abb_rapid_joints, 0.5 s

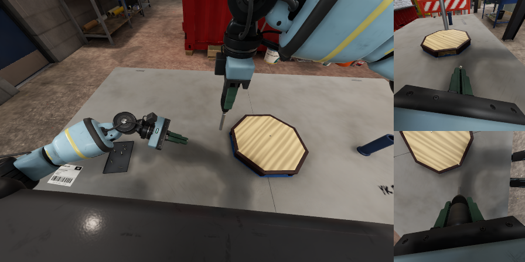R joints 128 20 -82 95 -78 101 -14, 477 -54 298, 0 -1 -100, -100 0 0, 36. L joints 68 49 -60 108 -65 46 -82, 447 77 109, -1 -92 -39, -96 12 -27, 2. Torso joints 403. Base. Head 5 54. Camera 188 6 538, 58 5 -81, 9 -100 0
T_ROB_R: MoveAbsJ [128.3,20.3,-81.9,95.2,-78.2,100.9,-13.6], vmax, fine, tool0;
T_ROB_R: g_MoveTo 36.5;
T_ROB_L: MoveAbsJ [68.2,49.4,-59.6,107.9,-64.5,45.7,-82.5], vmax, fine, tool0;
T_ROB_L: g_MoveTo 1.9;
Set_torso [403.3];
Set_base [0.0,0.0,0.0];
Set_head [4.9,54.1];

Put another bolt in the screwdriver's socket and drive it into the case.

T_ROB_R: MoveAbsJ [130.5,12.8,-83.7,92.9,-76.9,98.2,-8.7], vmax, fine, tool0;
T_ROB_R: g_MoveTo 0.0;
T_ROB_L: MoveAbsJ [65.2,39.4,-58.2,101.6,-54.2,40.5,-77.9], vmax, fine, tool0;
T_ROB_L: g_MoveTo 0.1;
Set_torso [396.8];
Set_base [0.0,-0.2,0.0];
